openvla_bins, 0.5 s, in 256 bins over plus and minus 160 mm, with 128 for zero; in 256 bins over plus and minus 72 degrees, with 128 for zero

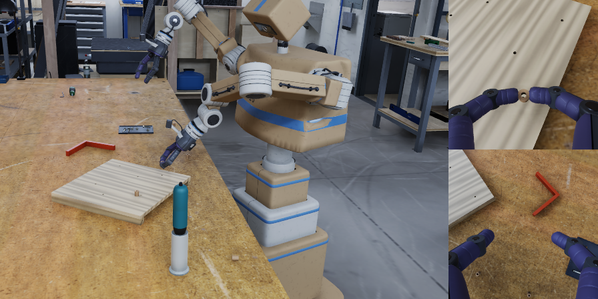R -304 -268 1778, -49 87 3, -52 -32 79, 70, tips 0 -44 146, 0 43 147. L -211 51 1577, -70 69 18, -10 -35 93, 9, tips 0 13 129, 0 -12 129. Base. Camera 1440, 5 -93 -35

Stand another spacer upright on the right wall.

129 128 125 128 128 128 142 128 128 128 128 128 128 129 129 126 128 128 128 0 128 128 128 128 128 128 141 176 114
